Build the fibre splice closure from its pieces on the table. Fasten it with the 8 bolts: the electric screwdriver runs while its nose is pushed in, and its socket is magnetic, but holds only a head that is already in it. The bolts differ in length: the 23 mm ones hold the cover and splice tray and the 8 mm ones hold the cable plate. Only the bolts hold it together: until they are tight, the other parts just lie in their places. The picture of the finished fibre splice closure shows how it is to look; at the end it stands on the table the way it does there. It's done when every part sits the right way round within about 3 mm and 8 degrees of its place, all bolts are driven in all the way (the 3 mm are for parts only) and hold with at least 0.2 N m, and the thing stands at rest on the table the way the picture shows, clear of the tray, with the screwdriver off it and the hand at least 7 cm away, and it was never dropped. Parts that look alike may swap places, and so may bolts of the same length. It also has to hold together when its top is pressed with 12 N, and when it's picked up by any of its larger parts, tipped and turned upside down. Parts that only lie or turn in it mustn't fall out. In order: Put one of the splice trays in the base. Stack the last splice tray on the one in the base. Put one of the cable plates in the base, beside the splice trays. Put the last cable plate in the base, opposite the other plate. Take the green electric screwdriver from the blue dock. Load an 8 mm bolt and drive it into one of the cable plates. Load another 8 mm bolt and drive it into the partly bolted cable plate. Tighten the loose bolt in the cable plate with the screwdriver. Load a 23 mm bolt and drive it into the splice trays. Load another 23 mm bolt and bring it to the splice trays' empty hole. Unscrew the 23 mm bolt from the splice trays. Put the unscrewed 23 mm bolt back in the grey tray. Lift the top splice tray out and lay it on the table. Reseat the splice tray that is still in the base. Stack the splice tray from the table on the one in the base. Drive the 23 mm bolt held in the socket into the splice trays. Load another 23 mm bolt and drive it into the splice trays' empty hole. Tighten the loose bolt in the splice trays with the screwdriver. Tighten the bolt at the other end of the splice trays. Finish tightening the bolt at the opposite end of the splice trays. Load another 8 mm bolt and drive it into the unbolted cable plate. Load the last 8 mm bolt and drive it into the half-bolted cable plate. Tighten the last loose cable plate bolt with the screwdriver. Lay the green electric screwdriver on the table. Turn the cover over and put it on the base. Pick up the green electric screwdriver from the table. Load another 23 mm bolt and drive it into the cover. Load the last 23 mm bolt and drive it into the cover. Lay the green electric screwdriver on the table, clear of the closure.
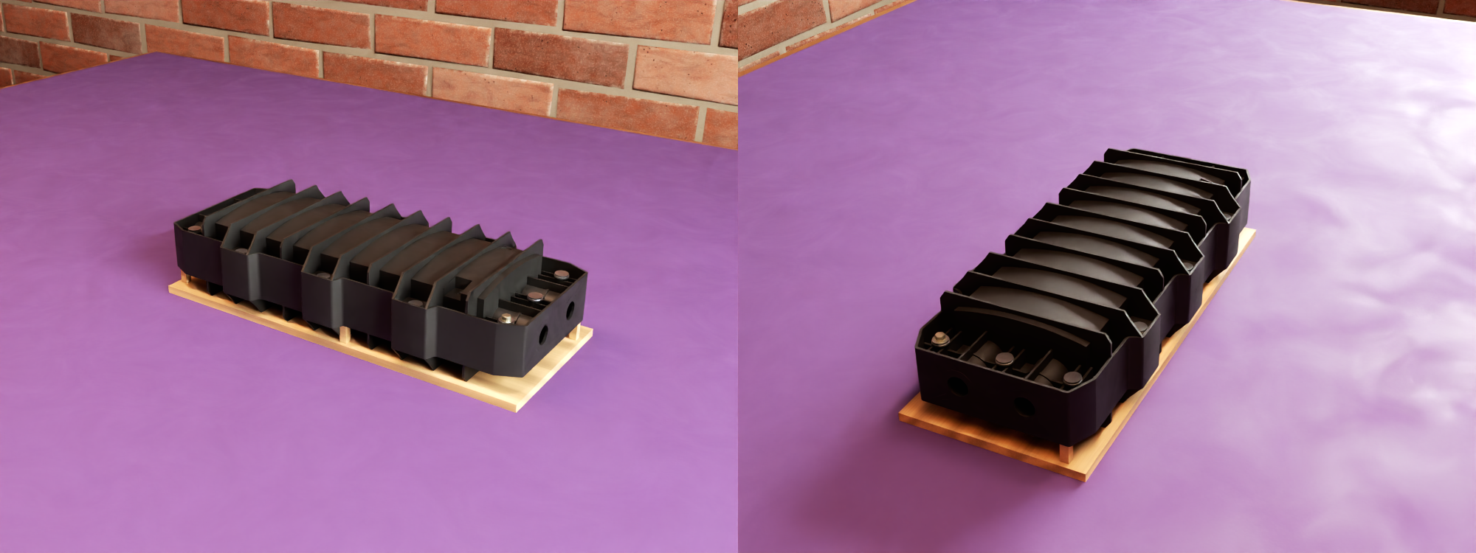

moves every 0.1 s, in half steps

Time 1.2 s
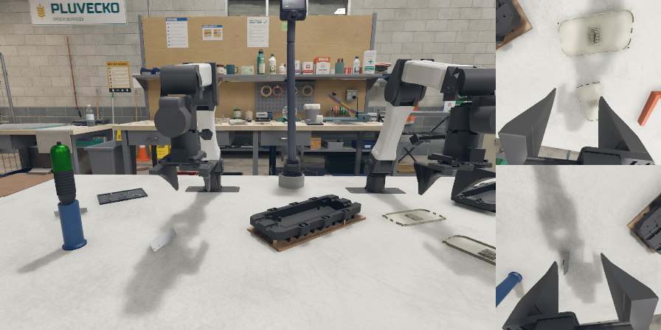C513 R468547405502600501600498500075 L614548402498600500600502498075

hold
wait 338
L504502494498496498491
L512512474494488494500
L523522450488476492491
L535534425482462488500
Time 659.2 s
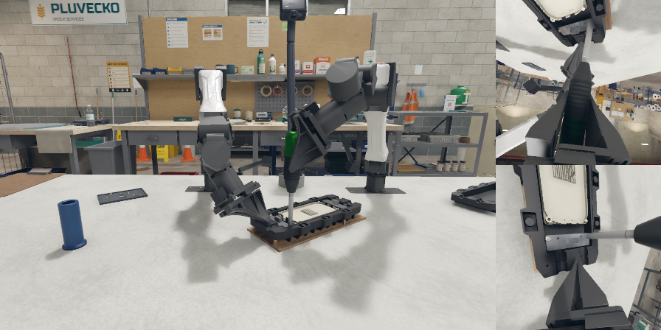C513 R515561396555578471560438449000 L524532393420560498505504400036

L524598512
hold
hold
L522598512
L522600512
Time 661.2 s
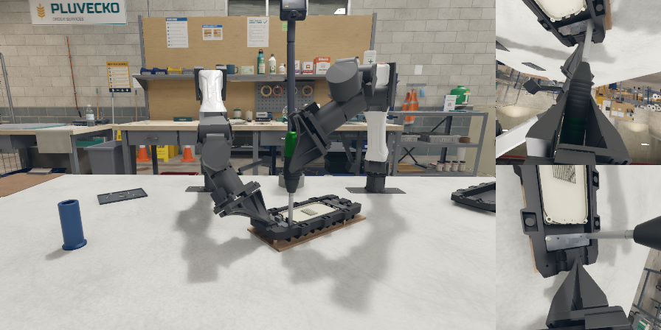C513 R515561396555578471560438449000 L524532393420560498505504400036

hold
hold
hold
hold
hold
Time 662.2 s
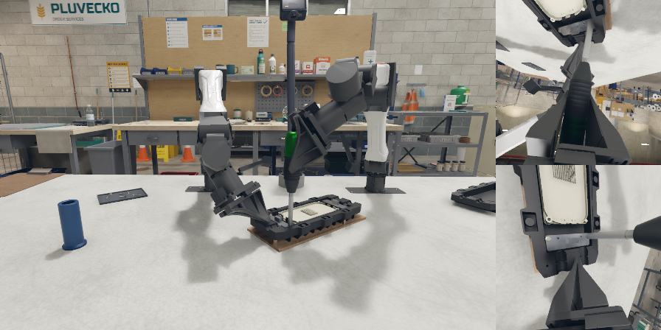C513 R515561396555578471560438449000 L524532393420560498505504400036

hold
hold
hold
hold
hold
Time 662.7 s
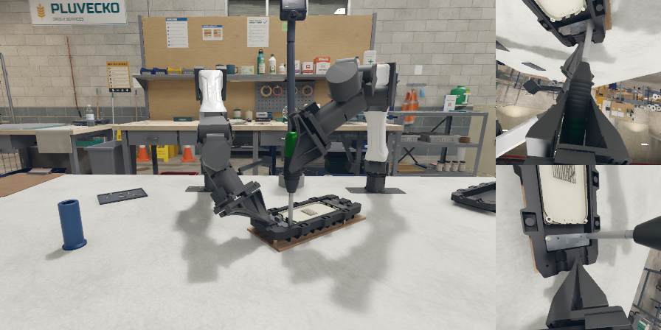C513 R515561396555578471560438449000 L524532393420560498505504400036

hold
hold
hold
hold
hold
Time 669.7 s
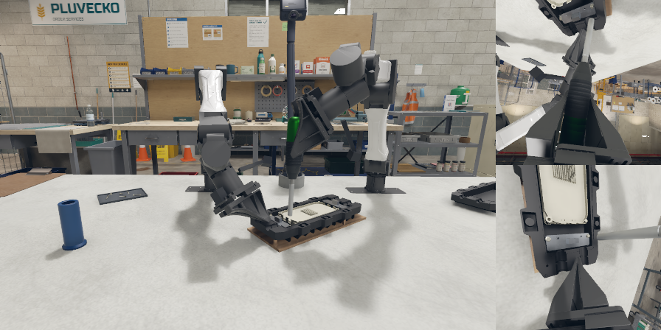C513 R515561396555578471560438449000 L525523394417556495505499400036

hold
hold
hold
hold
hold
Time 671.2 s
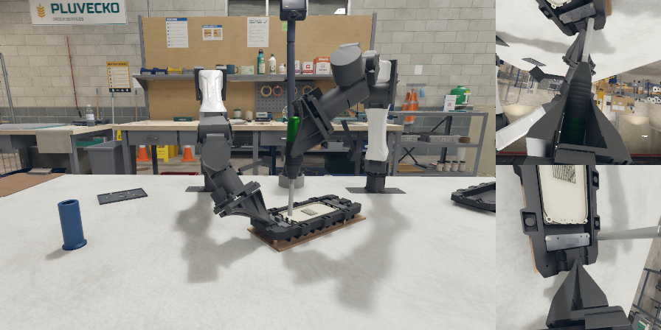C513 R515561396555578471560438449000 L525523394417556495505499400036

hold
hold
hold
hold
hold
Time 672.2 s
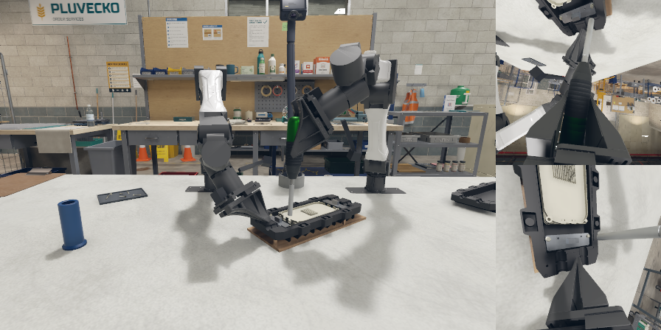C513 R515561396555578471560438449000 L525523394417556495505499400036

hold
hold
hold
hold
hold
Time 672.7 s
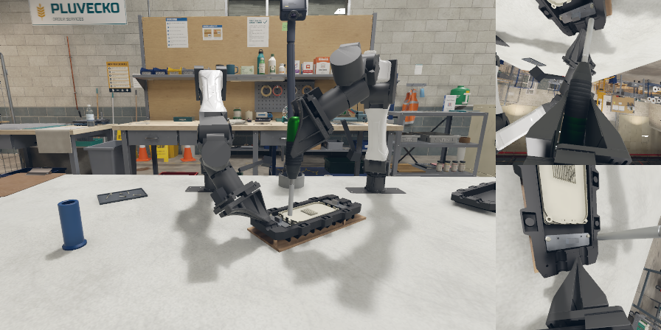C513 R515561396555578471560438449000 L525523394417556495505499400036

hold
hold
hold
hold
hold
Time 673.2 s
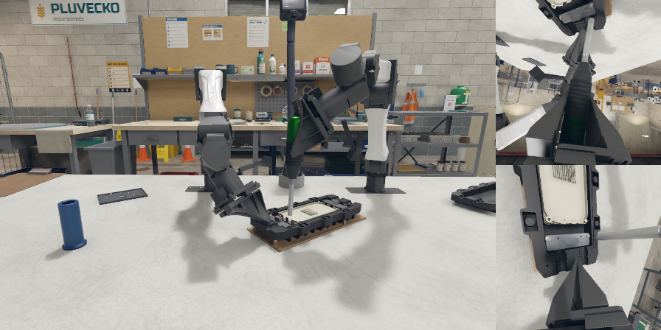C513 R515561396555578471560438449000 L525523394417556495505499400036

hold
hold
hold
hold
hold
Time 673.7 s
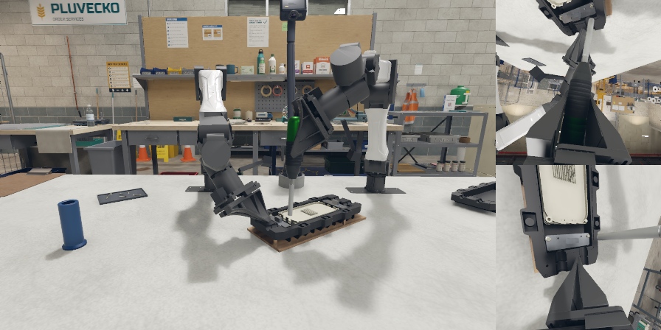C513 R515561396555578471560438449000 L525523394417556495505499400036

hold
hold
hold
hold
hold
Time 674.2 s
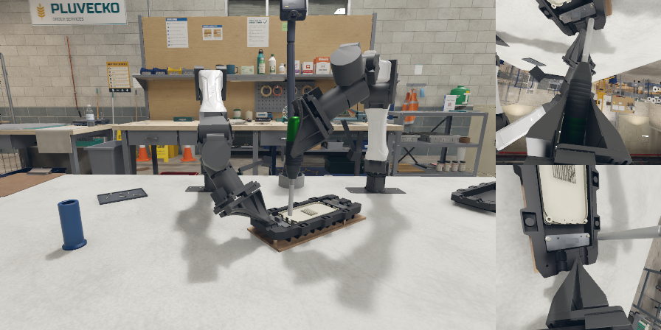C513 R515561396555578471560438449000 L525523394417556495505499400036

hold
hold
hold
hold
hold
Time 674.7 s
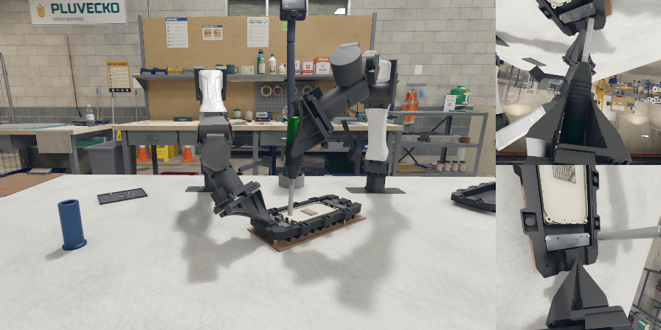C513 R515561396555578471560438449000 L525523394417556495505499400036

hold
hold
hold
hold
hold
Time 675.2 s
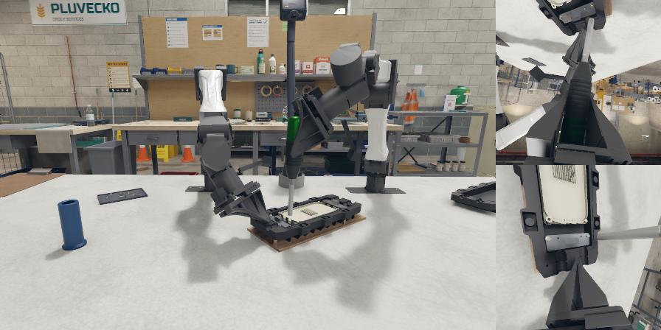C513 R515561396555578471560438449000 L525523394417556495505499400036

hold
hold
hold
hold
hold
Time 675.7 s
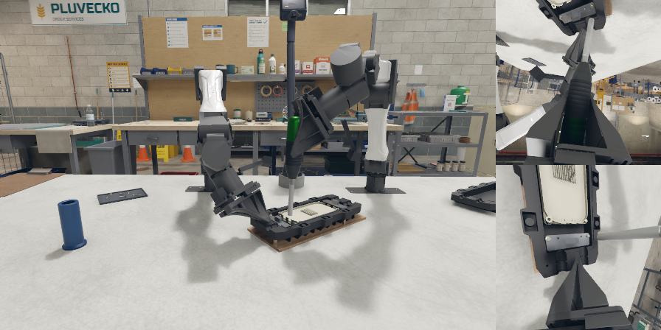C513 R515561396555578471560438449000 L525523394417556495505499400036

hold
hold
hold
hold
hold
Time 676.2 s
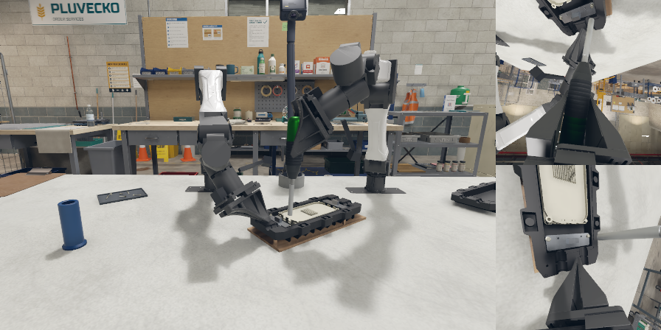C513 R515561396555578471560438449000 L525523394417556495505499400036

hold
hold
hold
hold
hold
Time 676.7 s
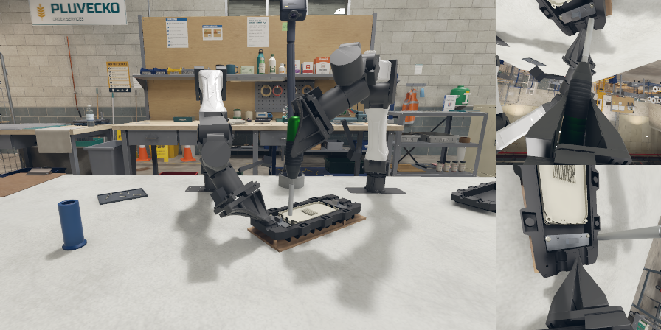C513 R515561396555578471560438449000 L525523394417556495505498400036

hold
hold
hold
hold
hold
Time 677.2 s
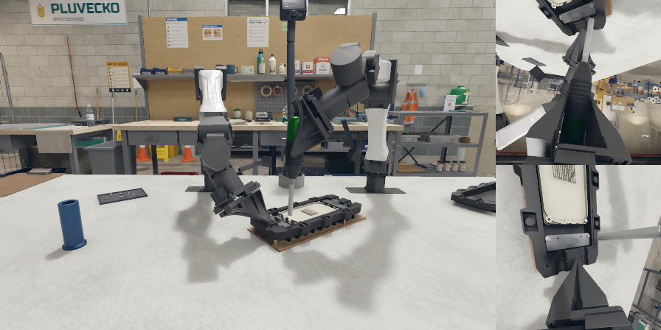C513 R515561396555578471560438449000 L525523394417556495505498400036

hold
hold
hold
hold
hold
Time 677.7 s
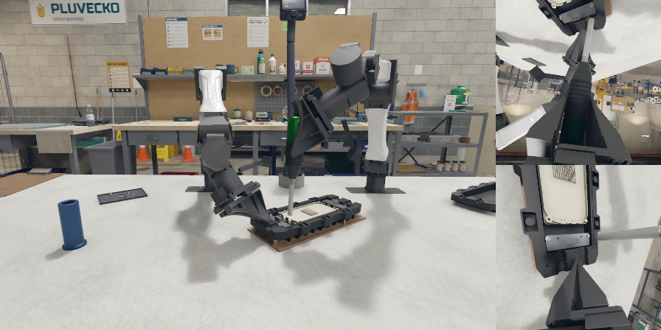C513 R515561396555578471560438449000 L525523394417556495505498400036

hold
hold
hold
hold
hold
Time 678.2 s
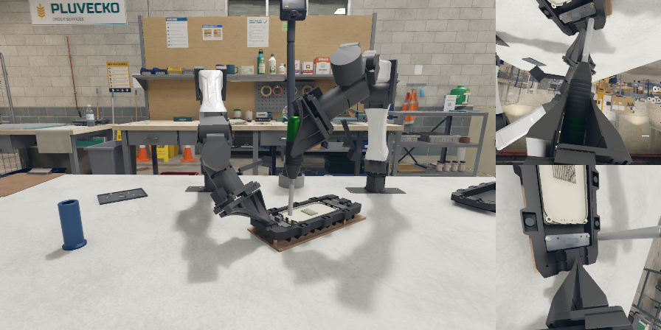C513 R515561396555578471560438449000 L525523394417556495505498400036

hold
hold
hold
hold
hold
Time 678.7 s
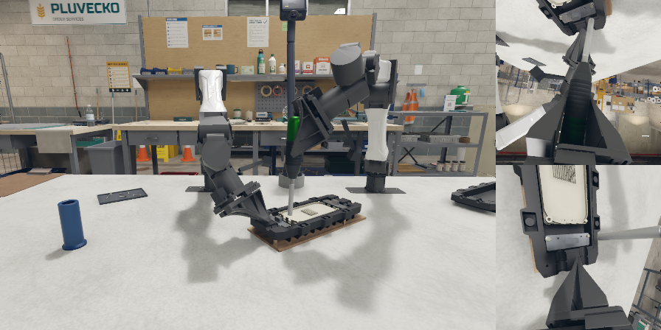C513 R515561396555578471560438449000 L525523394417556495505498400036

R479562528516500518500 L492428502
R482530522512502512500 L488446502488506512500
R484494516508502506500 L484466502494506508500
R486470512500498508500 L484466502494508506500
R490452512494492512500 L484460500
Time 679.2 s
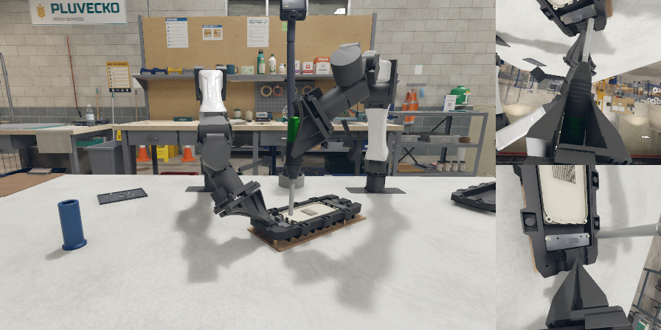C513 R514560395556578471559438449000 L525523394418557496504500400036

R488442516484482522500 L480456496490508510500
R482436518469472533500 L478454494
R477446530457456547500 L478460494
R473464548451440559500 L478462494
R469478559447430569500 L478464494488506512500
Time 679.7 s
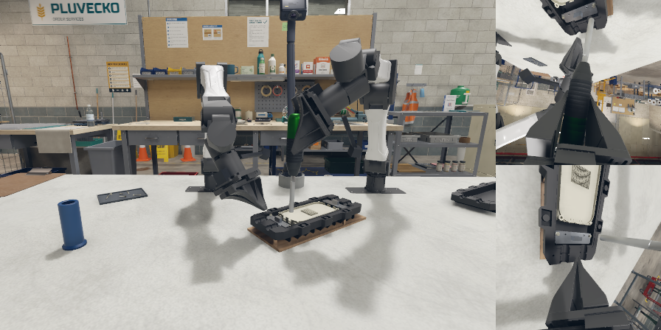C513 R513553399548582468575443467001 L525521394418557497504500400036

R459486561447424575500 L478466494
R449490563447424579500
R441488559448424583500
R437478551450424583500
R437470543450424583500
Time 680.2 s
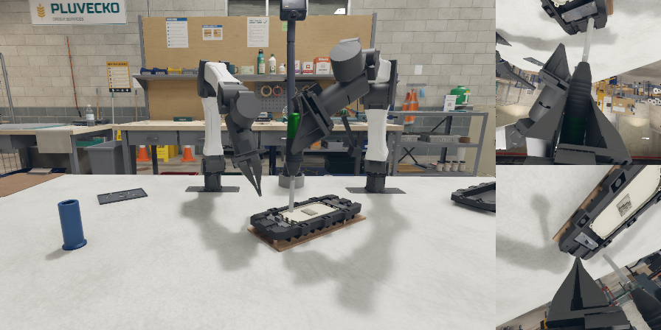C513 R510549408531585457595475519001 L525521394418557497504500400036

R445468537453422581500
R457474533457420579500
R486492520461416577500
R514510504465412575500
R536526499469408575500
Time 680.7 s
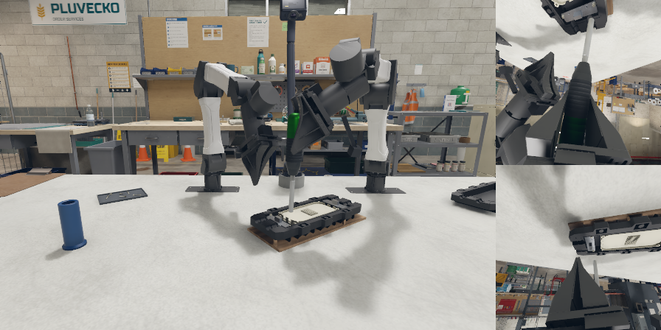C513 R509544414521582446577521561001 L525521394418557497504500400036

R554530497469406571500
R566536499469404571500
R568538505471404573500
R572534513471406571500 L478466500490508512500
R576530515469406569500 L476468508492512512500
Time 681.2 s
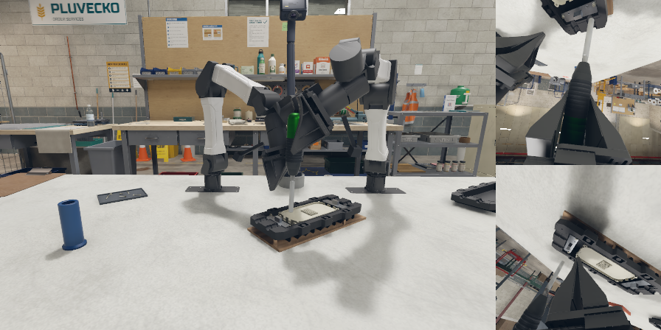C513 R522549417520582446520550584001 L525521394418557497504500400036

R578530521469412563500 L470470523496518512500
R576532525469418559500 L461472539498524510500
R566538525475432548500 L445474559500532510500
R554542521479448536500 L431474573500540510500
R536546515486466524500 L421486571496540514500
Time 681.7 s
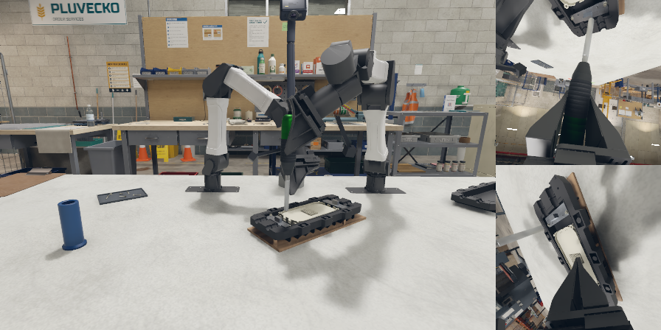C513 R536554424521581445466559573001 L521522400419559504496502400036

R520546510 L421496561494536518500
R508542504494492508500 L441480547488528522500
R502536502496498504500 L463458531482520526500
R500528500 L480454516482512524500
R498526500498500502500 L490442508482506522500
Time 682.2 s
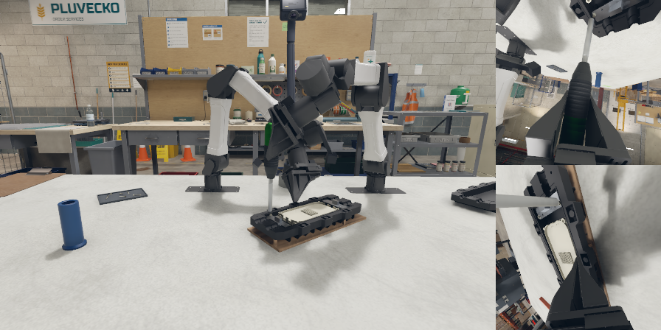C513 R538560426521581445458558569001 L514528409421559516483504401036

L490424504480504524500
R496524502
L488434502484504520500
R496524504500500504500
R492532508504500506500
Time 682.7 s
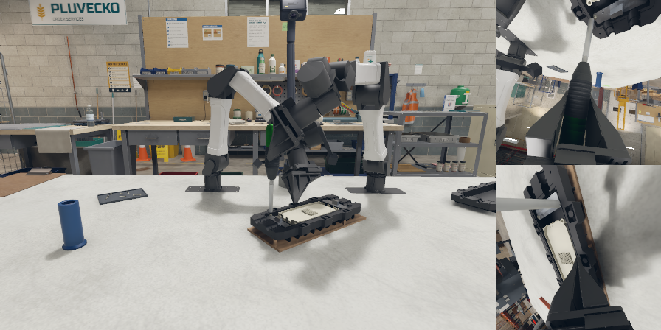C513 R538560426522581445458559569000 L515528410420558515483503401036

R486544516510498510500
R480554524514498512500
R475562530518498516500
R473564530
R473564530518498516500
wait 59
L486434496
L482452482486502516500
L481468470486500514500
L481472464486498514500
L479472464
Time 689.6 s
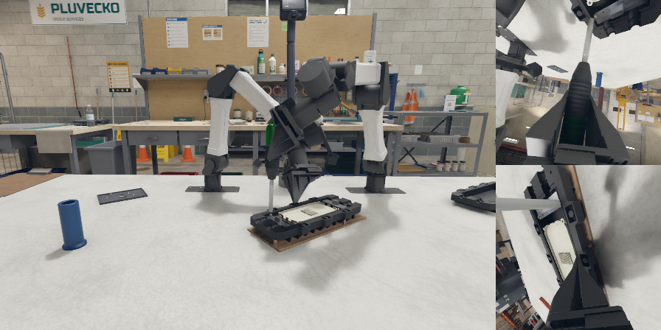C513 R538561426521580445457559569000 L515528410420558515484503401036

L479472462
L481470460
L481466460484498514500
hold
hold
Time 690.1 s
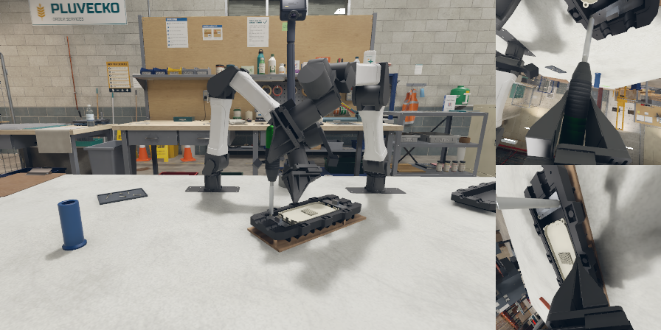C513 R538561426521580445457559569000 L515529408420558514485503401036

hold
hold
hold
hold
hold
hold
hold
hold
hold
hold
hold
hold
hold
hold
hold
hold
hold
hold
hold
hold
hold
hold
hold
hold
hold
hold
hold
hold
hold
hold
hold
hold
hold
L481460472
L484440484484502518500
L492414500484504522500
L494408504
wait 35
L492414504
L488424506488506522500
L484436510494508522500
L486444506494508520500
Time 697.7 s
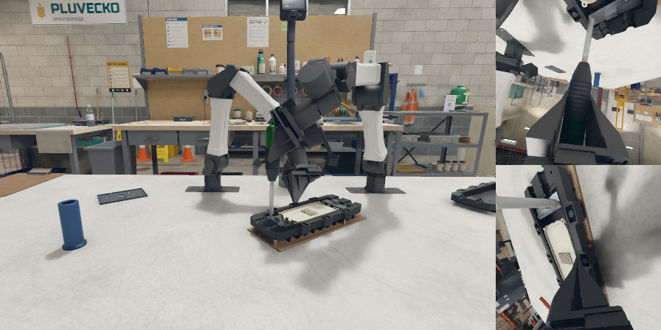C513 R538561426521580444457559569000 L515528408420558514485502401036

L488446500492506518500
L490448498490504516500
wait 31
L488452496492504516500
L486472496494504512500
L486490494498504510500
L486498494500504508500
L488504494500502506500
L488508494502502504500
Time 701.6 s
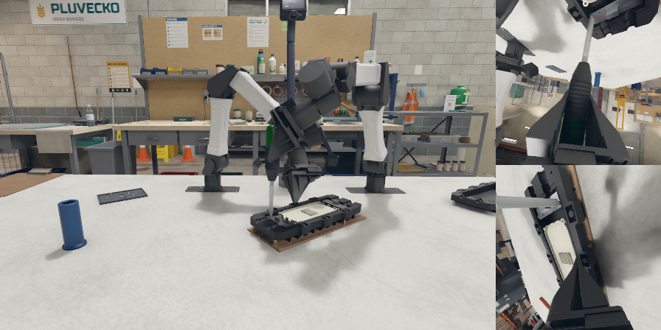C513 R538561426521580444457559569000 L515529408420558514484503401035

L490510494502502504500
L490508494502502504500
hold
hold
hold
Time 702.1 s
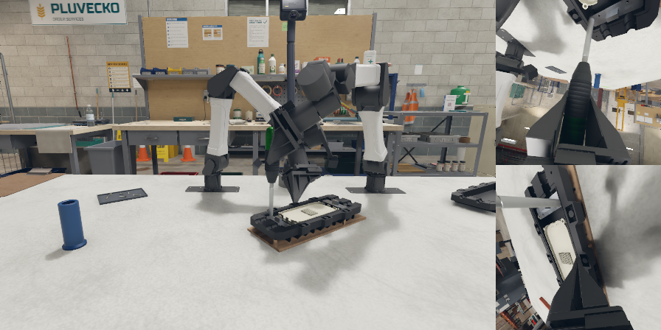C513 R538561426521580444457559569000 L515530408420559515484504401035

hold
hold
hold
hold
hold
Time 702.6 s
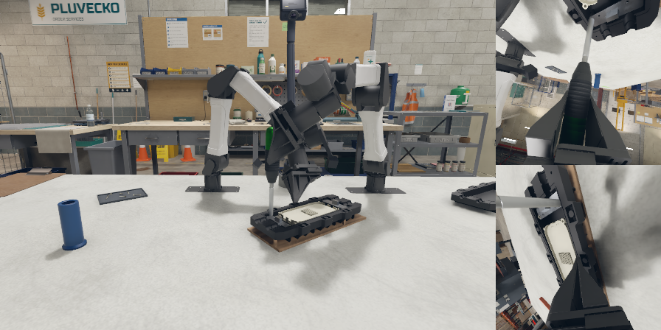C513 R538561426521580444457559569000 L515530408420558515484504401035

hold
hold
hold
hold
hold
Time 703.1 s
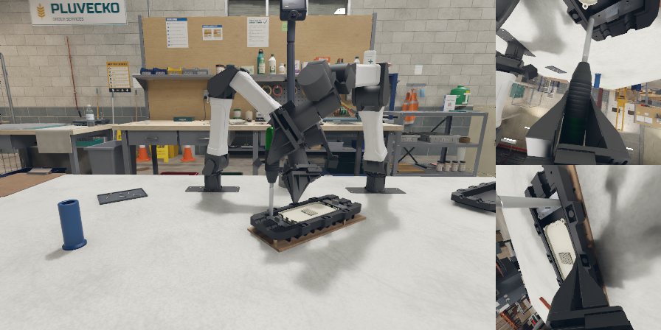C513 R538561426521580444457559569000 L515530408420558515484504401035

hold
hold
hold
hold
hold
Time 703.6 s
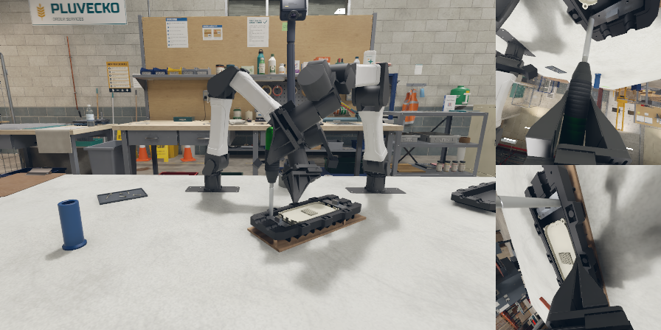C513 R538561426521580444457559569000 L515530408420558515484504401035

hold
hold
hold
hold
hold
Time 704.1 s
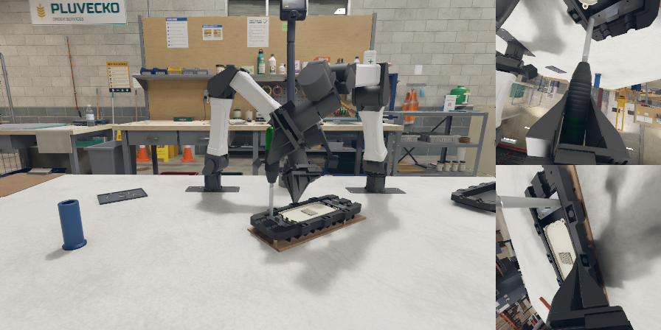C513 R538561426521580444457559569000 L515530408420558515484504401035

hold
hold
hold
hold
hold
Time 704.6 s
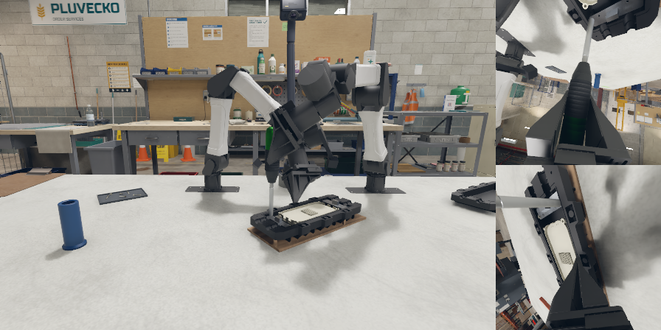C513 R538561426521580444457559569000 L515530408420558515484504401035

hold
hold
hold
hold
hold
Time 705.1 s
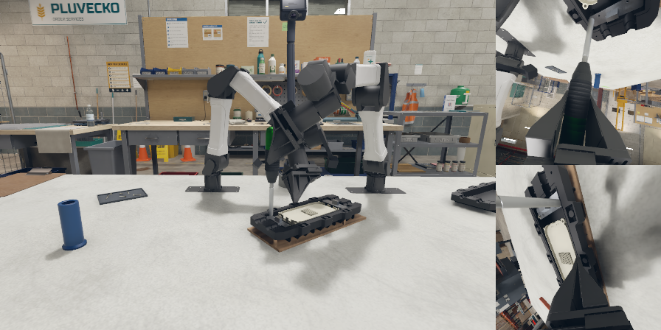C513 R538561426521580444457559569000 L515530408420558515484504401035

L494514496502502500500
L498532498506500496500
L502550498508500490500
L508566500512498484500
L512578500514496480500
